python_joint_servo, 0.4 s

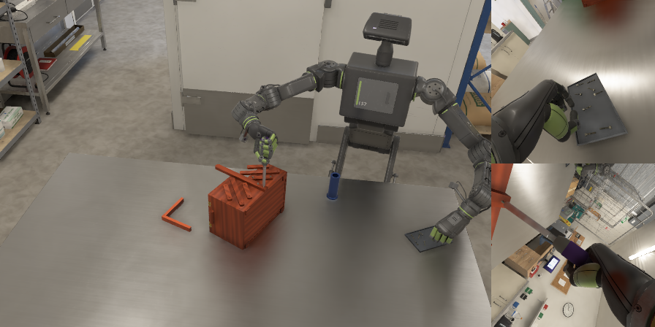R joints 81 39 -51 49 -60 55 34, 745 -285 1129, 97 16 -16, -19 97 -13, 0, tips 35 64 103, 20 36 70, 6 35 69, -9 32 64, -21 38 54. L joints 38 49 -31 74 83 -67 -38, 536 342 784, -7 -8 -99, -75 66 0, 0, tips 18 -36 106, 19 -59 108, 6 -43 74, -10 -40 66, -22 -39 60. Torso joints 368. Base. Camera 1996 96 2090, -76 -27 -60, -34 94 1
right.servo_j([1.422, 0.685, -0.883, 0.848, -1.051, 0.952, 0.600])
right.gripper.move(0.000)
right.move_thumb(0.035, 0.064, 0.103)
right.move_index(0.020, 0.036, 0.070)
right.move_middle(0.006, 0.035, 0.069)
right.move_ring(-0.009, 0.032, 0.064)
right.move_little(-0.021, 0.038, 0.054)
left.servo_j([0.671, 0.863, -0.547, 1.283, 1.457, -1.171, -0.665])
left.gripper.move(0.000)
left.move_thumb(0.018, -0.036, 0.106)
left.move_index(0.019, -0.059, 0.108)
left.move_middle(0.006, -0.043, 0.074)
left.move_ring(-0.010, -0.040, 0.066)
left.move_little(-0.022, -0.039, 0.060)
torso.move(0.368)
base.move(0.000, 0.000, 0.000)

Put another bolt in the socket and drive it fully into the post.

right.servo_j([1.414, 0.684, -0.883, 0.848, -1.050, 0.949, 0.596])
right.move_thumb(0.034, 0.065, 0.102)
right.move_index(0.021, 0.044, 0.057)
right.move_middle(0.006, 0.044, 0.059)
right.move_ring(-0.010, 0.043, 0.052)
right.move_little(-0.021, 0.039, 0.055)
left.servo_j([0.671, 0.863, -0.547, 1.282, 1.456, -1.171, -0.665])
left.move_little(-0.021, -0.039, 0.059)
